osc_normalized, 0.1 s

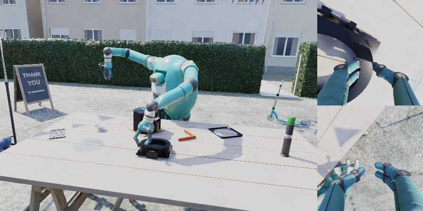R 398 -391 298, 0 0 -100, 4 -100 0, 22, tips 0 -21 146, 12 18 146, -12 19 147. L 578 468 41, 27 -6 -96, 88 -40 27, 2, tips 0 10 143, 12 -9 144, -12 -9 144. Base. Camera 1176 1453 587, -57 -78 -26, -81 58 3

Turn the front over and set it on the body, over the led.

[0.000, 0.000, 0.000, 0.000, 0.000, 0.000, 0.65, 0.000, 0.000, 0.000, 0.000, 0.000, 0.000, 0.000, 0.000, 0.000, -0.016, 0.005, 0.045, -0.028, -0.069, 0.000, 1.00, 0.000, 0.000, 0.000, 0.000, 0.000, 0.000, 0.000, 0.000, 0.000, 0.000, 0.000, 0.000]
